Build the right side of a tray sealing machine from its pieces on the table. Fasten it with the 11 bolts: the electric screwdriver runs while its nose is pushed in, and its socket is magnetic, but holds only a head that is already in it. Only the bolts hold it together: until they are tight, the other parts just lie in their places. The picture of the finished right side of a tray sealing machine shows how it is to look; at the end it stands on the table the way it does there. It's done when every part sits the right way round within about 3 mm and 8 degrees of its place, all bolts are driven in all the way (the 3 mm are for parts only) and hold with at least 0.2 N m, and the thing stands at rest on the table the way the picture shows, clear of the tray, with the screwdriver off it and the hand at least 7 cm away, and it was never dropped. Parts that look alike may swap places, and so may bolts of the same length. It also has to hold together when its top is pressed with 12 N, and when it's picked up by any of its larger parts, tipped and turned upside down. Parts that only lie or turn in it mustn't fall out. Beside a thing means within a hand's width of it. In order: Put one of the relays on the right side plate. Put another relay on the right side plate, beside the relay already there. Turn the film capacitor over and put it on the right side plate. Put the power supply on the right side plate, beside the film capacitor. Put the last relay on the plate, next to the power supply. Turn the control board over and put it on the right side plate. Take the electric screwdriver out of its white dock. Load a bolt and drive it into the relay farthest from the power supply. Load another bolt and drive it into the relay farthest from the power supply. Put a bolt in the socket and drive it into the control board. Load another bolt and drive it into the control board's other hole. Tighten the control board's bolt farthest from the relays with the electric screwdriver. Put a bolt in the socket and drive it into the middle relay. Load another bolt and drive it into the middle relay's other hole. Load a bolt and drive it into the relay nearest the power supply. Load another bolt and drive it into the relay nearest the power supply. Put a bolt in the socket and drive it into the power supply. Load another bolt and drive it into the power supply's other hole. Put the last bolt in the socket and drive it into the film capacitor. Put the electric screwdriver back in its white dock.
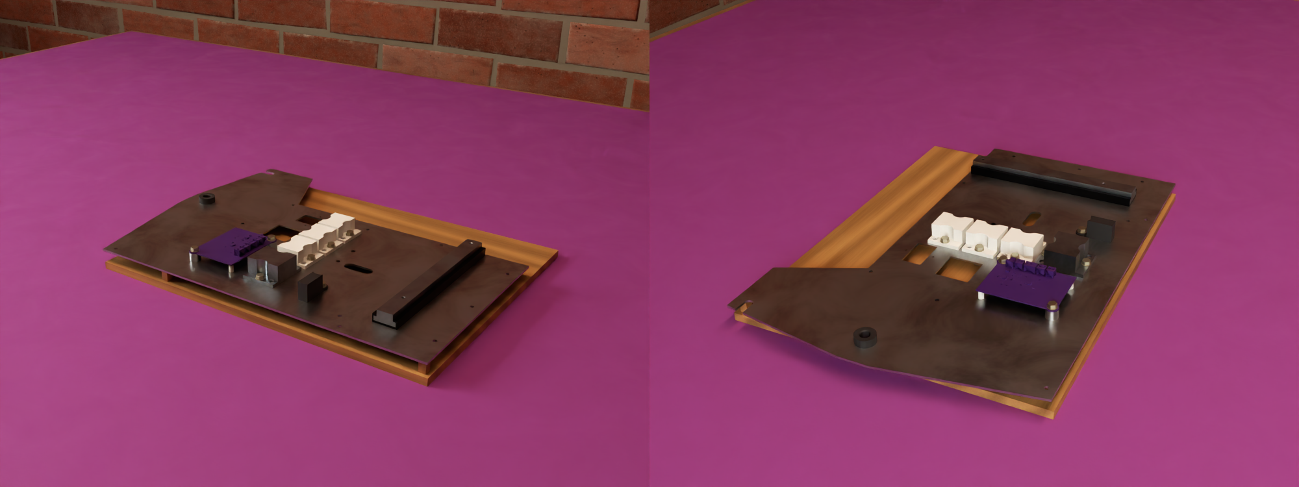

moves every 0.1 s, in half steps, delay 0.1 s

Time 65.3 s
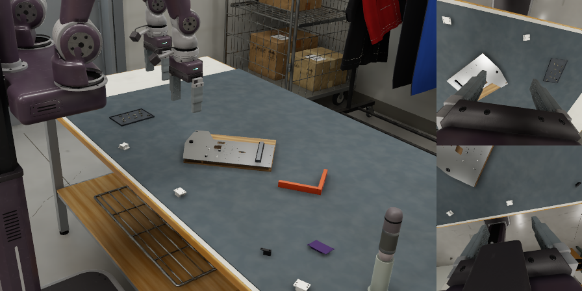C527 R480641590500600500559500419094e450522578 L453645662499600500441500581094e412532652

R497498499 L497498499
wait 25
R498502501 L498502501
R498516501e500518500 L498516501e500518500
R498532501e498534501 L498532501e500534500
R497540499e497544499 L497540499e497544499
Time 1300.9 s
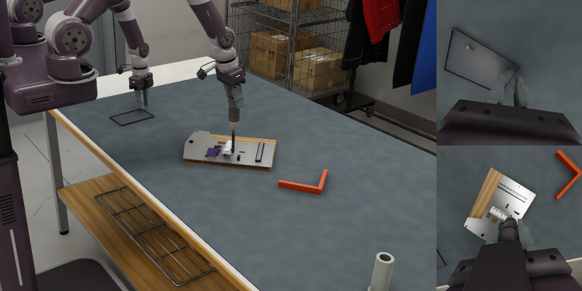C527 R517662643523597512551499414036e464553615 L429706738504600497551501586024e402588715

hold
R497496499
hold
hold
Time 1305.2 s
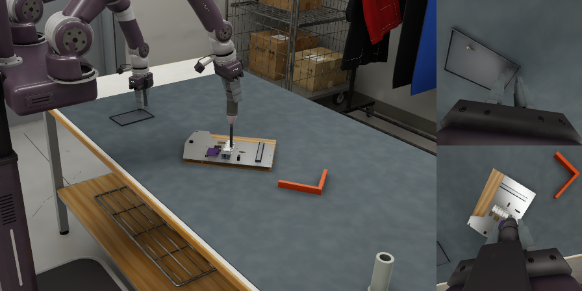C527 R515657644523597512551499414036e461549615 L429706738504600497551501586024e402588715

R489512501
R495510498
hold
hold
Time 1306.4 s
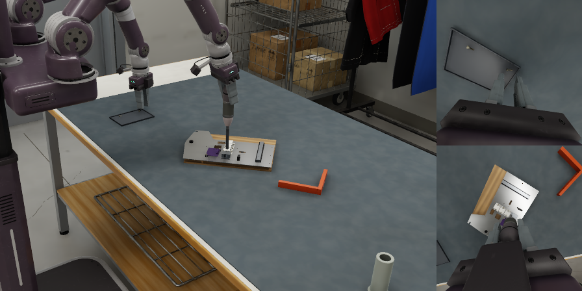C527 R512659645523597512551499414036e461550616 L429706738504600497551501586024e402588715

hold
hold
hold
hold
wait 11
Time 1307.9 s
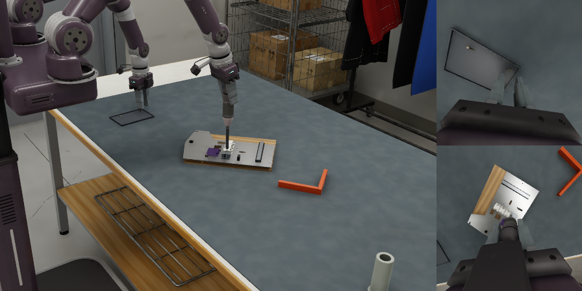C527 R512659645523597512551499414036e461550616 L429706738504600497551501586024e402588715

hold
hold
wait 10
R497500499
R498506501
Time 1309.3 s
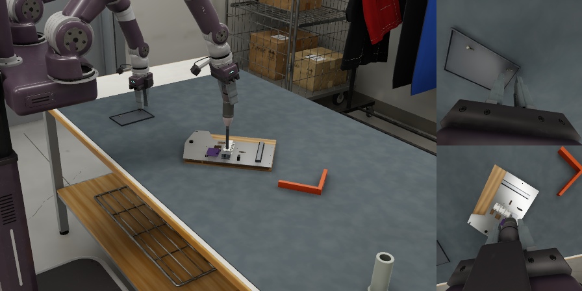C527 R512659645523597512551499414036e461550616 L429706738504600497551501586024e402588715

R498506501
R498504501
R498502501
R497500499
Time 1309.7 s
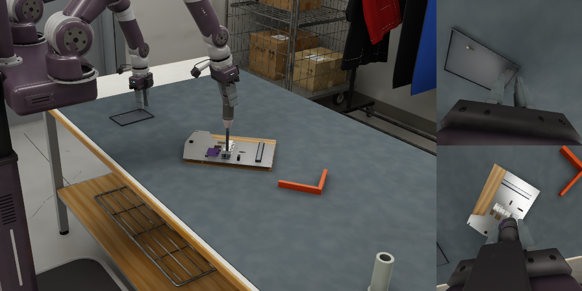C527 R512662646523597512551499414036e462551617 L429706738504600497551501586024e402588715

R497500499
R497502499
hold
R497502499
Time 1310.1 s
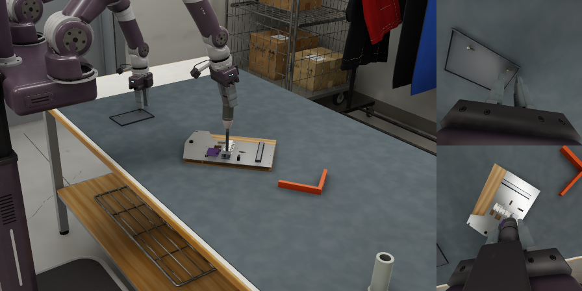C527 R512662646523597512551499414036e462552617 L429706738504600497551501586024e402588715

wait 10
R497500497
R497498497
hold
R499498498
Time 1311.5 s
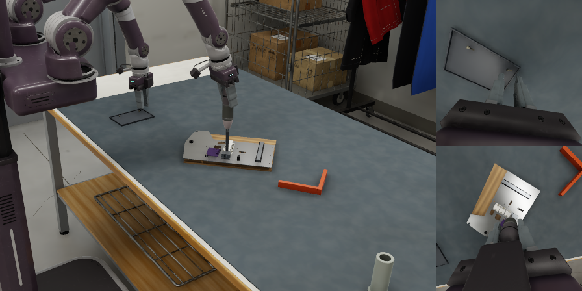C527 R512662646523597512551499414036e462551617 L429706738504600497551501586024e402588715

R500494500
hold
R496496500
R496498500
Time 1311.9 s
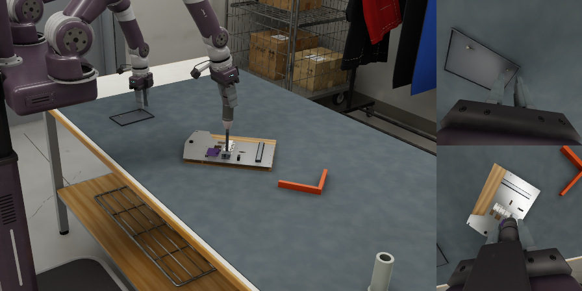C527 R512662646523597512551499414036e462552617 L429706738504600497551501586024e402588715

R495498498
R497498497
R498498496
R498498496
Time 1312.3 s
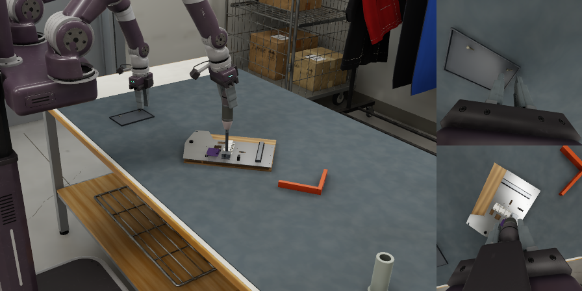C527 R512663646523597512551499414036e462552617 L429706738504600497551501586024e402588715

R499498498
R500498500
R500498500
R500498500
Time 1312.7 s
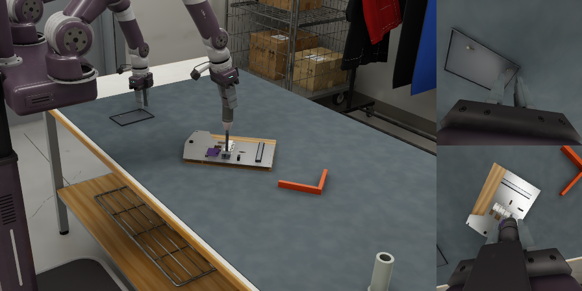C527 R512663646523597512551499414036e462552617 L429706738504600497551501586024e402588715

R498498501
hold
R496498500
R497498497
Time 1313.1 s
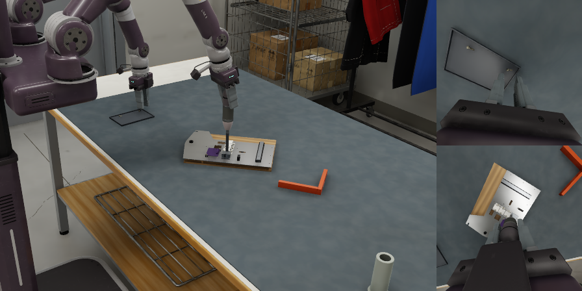C527 R512663646523597512551499414036e462552617 L429706738504600497551501586024e402588715

hold
hold
hold
hold
hold
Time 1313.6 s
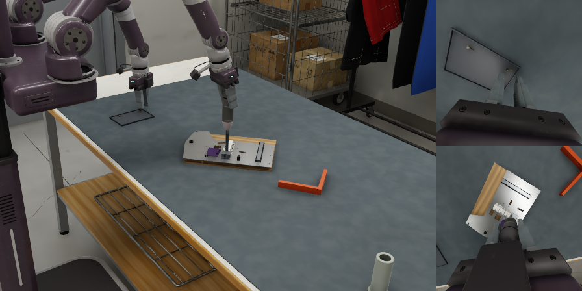C527 R512663646523597512551499414036e462552617 L429706738504600497551501586024e402588715

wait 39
R497500499
R497502499
R497504499
R499506498
R499508498
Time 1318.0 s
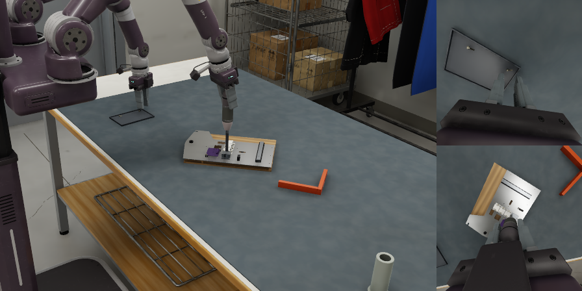C527 R512664646523597512551499414036e462553617 L429706738504600497551501586024e402588715

hold
R497506499
R498506501
hold
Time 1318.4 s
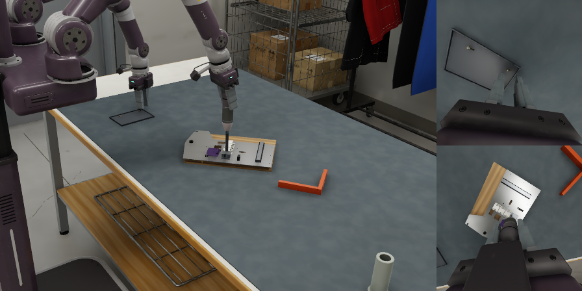C527 R512664646523597512551499414036e463553617 L429706738504600497551501586024e402588715

R500504500
R499504498
hold
R497504497
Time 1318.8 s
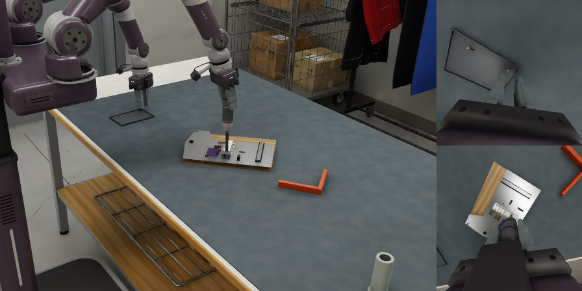C527 R512664646523597512551499414036e463553617 L429706738504600497551501586024e402588715

R497504497
R497504497
R495504498
R496504500
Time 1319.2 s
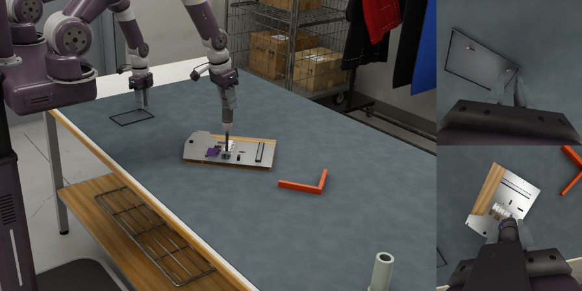C527 R512664645523596512551499414036e462553617 L429706738504600497551501586024e402588715

hold
R498506501
hold
R500504500
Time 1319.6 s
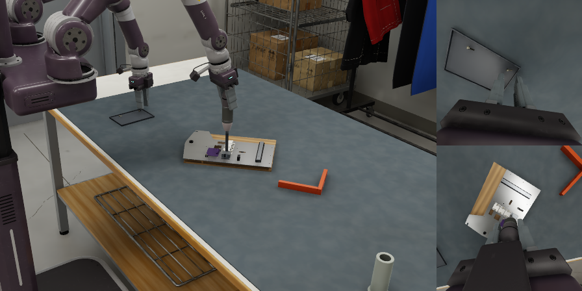C527 R512664646523597512551498414036e462553617 L429706738504600497551501586024e402588715

hold
hold
hold
R497504499
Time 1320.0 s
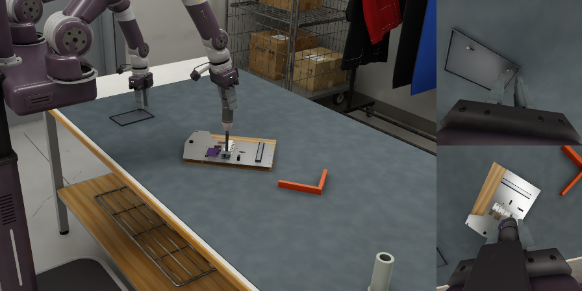C527 R512664646523597512551499414036e463553617 L429706738504600497551501586024e402588715

hold
hold
hold
hold
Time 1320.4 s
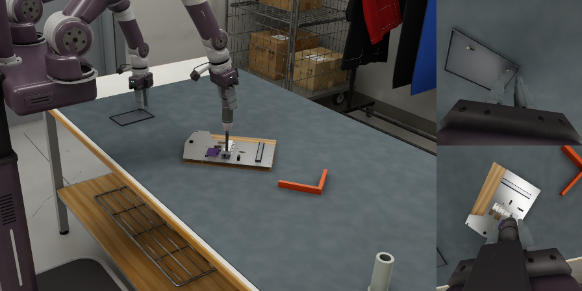C527 R512664646523597512551499414036e463553617 L429706738504600497551501586024e402588715

hold
hold
hold
hold
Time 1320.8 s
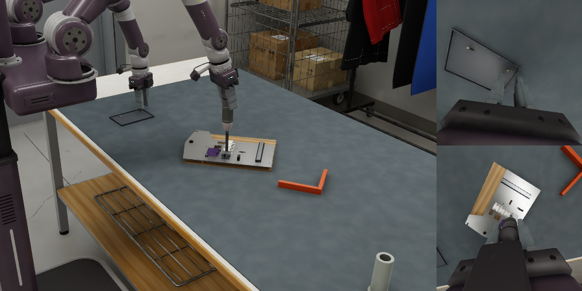C527 R512664646523597512551499414036e463553617 L429706738504600497551501586024e402588715

hold
hold
hold
hold
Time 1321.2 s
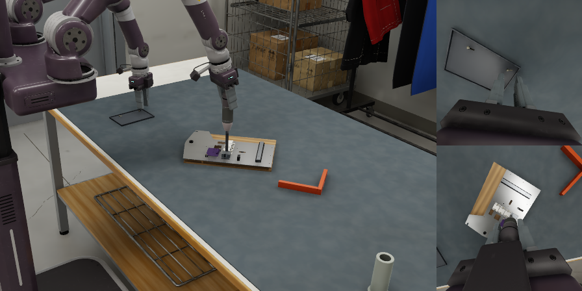C527 R512664646523597512551499414036e463553617 L429706738504600497551501586024e402588715

hold
hold
hold
hold
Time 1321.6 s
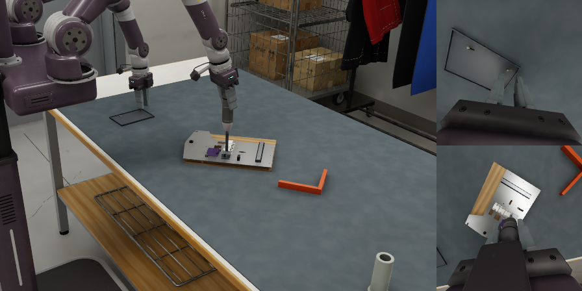C527 R512664646523597512551499414036e463553617 L429706738504600497551501586024e402588715

hold
hold
hold
hold
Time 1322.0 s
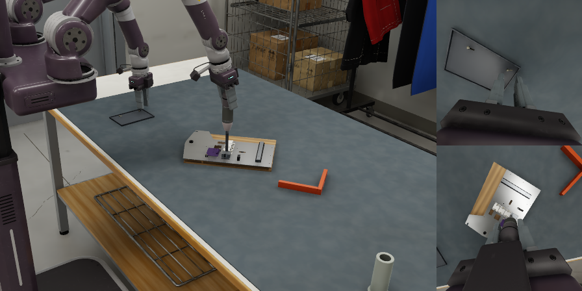C527 R512664646523597512551499414036e463553617 L429706738504600497551501586024e402588715

hold
hold
R497502499
R497498499
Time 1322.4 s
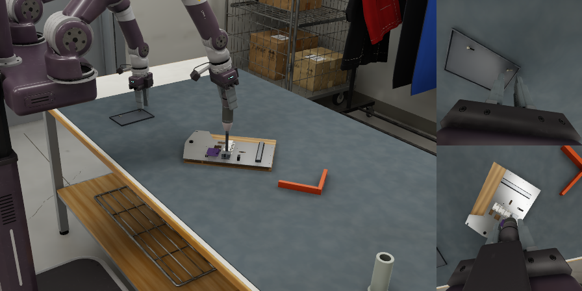C527 R512664646523597512551499414036e463553617 L429706738504600497551501586024e402588715

R497496499
R497494499
R499494498
R500494500
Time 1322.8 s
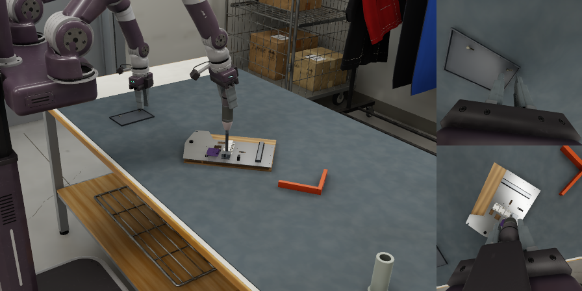C527 R512663645523597512551499414036e462552617 L429706738504600497551501586024e402588715

hold
hold
hold
hold
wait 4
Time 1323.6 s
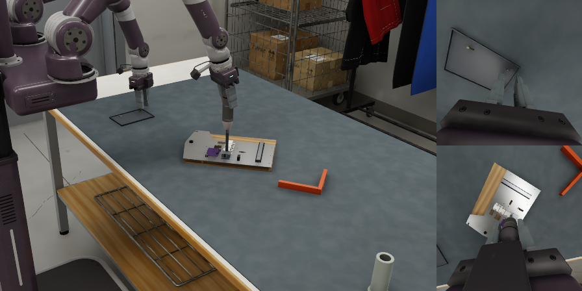C527 R512663646523597512551499414036e462552617 L429706738504600497551501586024e402588715

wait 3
R499498498
R499500498
R499502498
R499504498
R497506499
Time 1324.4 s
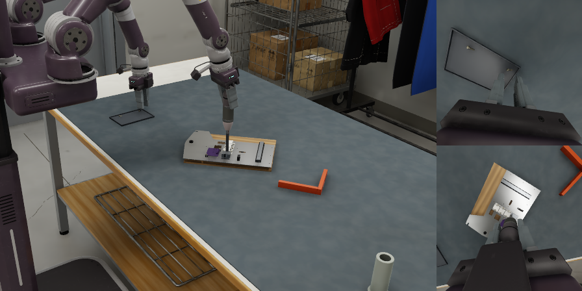C527 R512663646523597512551499414036e463553617 L429706738504600497551501586024e402588715

R497506499
R498506501
R498508501
R500506500
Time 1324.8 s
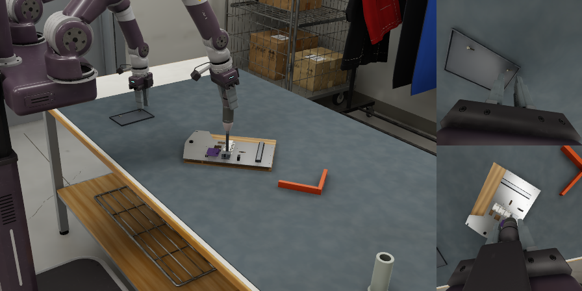C527 R512664646523597512551499414036e463553617 L429706738504600497551501586024e402588715

hold
R499504498
hold
R498504496
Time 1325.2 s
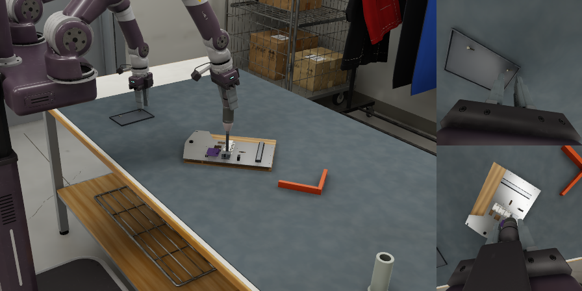C527 R513664646522597512551499414036e463553617 L429706738504600497551501586024e402588715

R497504497
R497504497
R497502497
hold
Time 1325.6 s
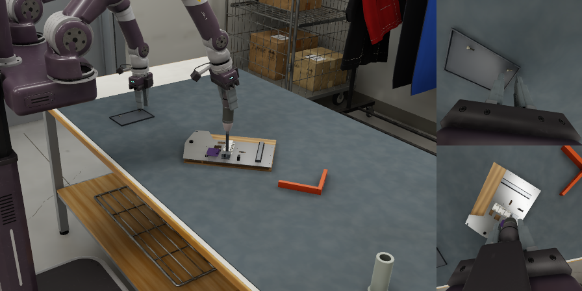C527 R512664645523597512551499414036e463553617 L429706738504600497551501586024e402588715

R497504499
hold
R499502498
R499502498
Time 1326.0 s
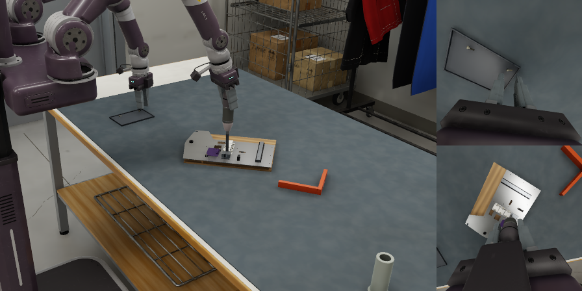C527 R512664646523597512551499414036e463553617 L429706738504600497551501586024e402588715

hold
hold
hold
hold
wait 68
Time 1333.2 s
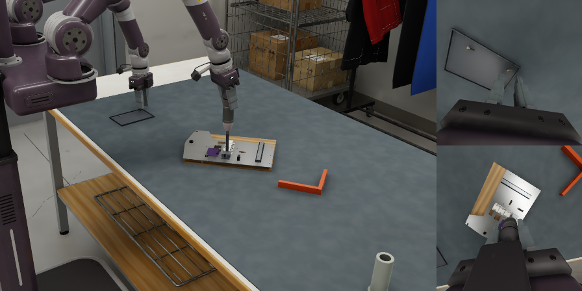C527 R512664646523597512551499414036e463553617 L429706738504600497551501586024e402588715

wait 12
R497504499
R497506499
hold
R497506497
hold
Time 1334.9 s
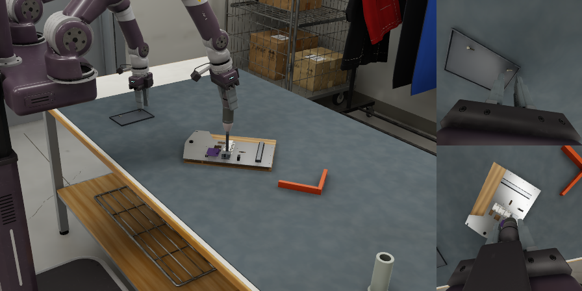C527 R512664646523597512551499414036e463553617 L429706738504600497551501586024e402588715

R497506499
hold
R497506499
hold
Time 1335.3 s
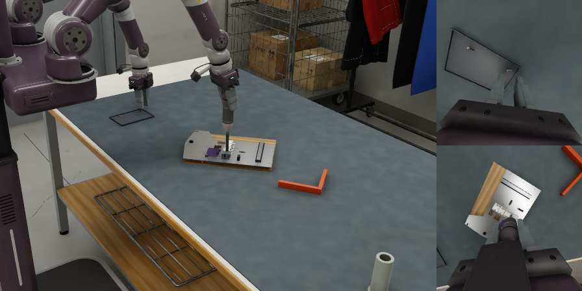C527 R512665646523597512551499414036e463554617 L429706738504600497551501586024e402588715

R497508499
hold
hold
hold
